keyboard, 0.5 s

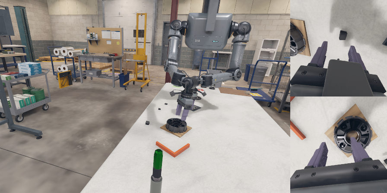R 234 434 869, -15 99 -4, -28 0 96, 60. L 343 477 1094, -14 98 -13, 72 20 66, 56. Base. Camera 549, 1 34 94, 100 -4 0

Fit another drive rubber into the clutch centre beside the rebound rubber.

L> a1 f18 q1 x26
